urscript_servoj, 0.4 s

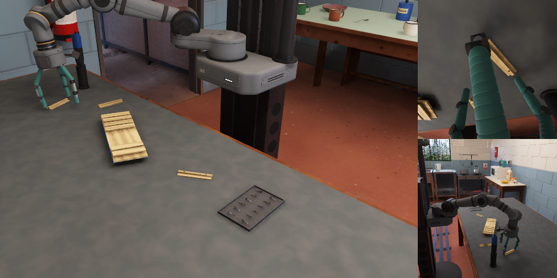R joints 58 -21 64 52 -19 84 -83, 529 -385 20, -5 15 -99, 34 -93 -16, 120. Torso joints 675. Base. Camera 1065 942 612, -61 -62 -49, -72 69 1
servoj([1.0052, -0.3671, 1.1226, 0.9139, -0.3278, 1.4680, -1.4556])
rq_move(16)
set_torso([0.675])
set_base([0.000, 0.000, 0.0000])

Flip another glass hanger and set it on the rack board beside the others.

servoj([1.0067, -0.3681, 1.1321, 0.9163, -0.3217, 1.4528, -1.4505])
